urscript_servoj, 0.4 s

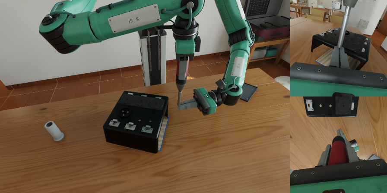R joints 71 21 -74 101 73 -101 1, 542 -25 320, 0 0 -100, -97 26 0, 36. L joints 25 24 -49 78 -53 53 -99, 542 -16 155, 0 -100 -8, -100 0 0, 2. Torso joints 783. Camera 963 -194 624, -74 7 -67, 16 98 -8
servoj([1.2339, 0.3663, -1.2973, 1.7707, 1.2798, -1.7654, 0.0224]) # right
rq_move(172) # right
servoj([0.4433, 0.4183, -0.8591, 1.3586, -0.9308, 0.9203, -1.7257]) # left
rq_move(251) # left
set_torso([0.783])

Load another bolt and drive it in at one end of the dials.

servoj([1.2332, 0.3694, -1.2945, 1.7756, 1.2821, -1.7646, 0.0240]) # right
rq_move(254) # right
servoj([0.4432, 0.4187, -0.8589, 1.3582, -0.9299, 0.9211, -1.7256]) # left
rq_move(237) # left
